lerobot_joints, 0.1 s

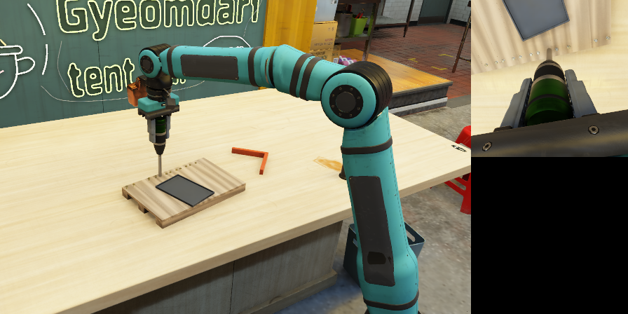R joints -19 15 85 0 80 12, 773 241 166, 1 0 -100, -11 99 0, 38. Base. Camera -257 784 725, 68 -56 -47, -60 -80 7
{"j1.pos": -18.7, "j2.pos": 15.2, "j3.pos": 84.6, "j4.pos": -0.1, "j5.pos": 79.8, "j6.pos": 12.4, "grip.pos": 34, "forward.pos": 0.0, "left.pos": 0.0, "turn_left.pos": 0.0}

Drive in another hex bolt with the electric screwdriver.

{"j1.pos": -18.8, "j2.pos": 15.3, "j3.pos": 84.9, "j4.pos": -0.4, "j5.pos": 79.5, "j6.pos": 12.5, "grip.pos": 20, "forward.pos": 0.0, "left.pos": -0.2, "turn_left.pos": 0.0}
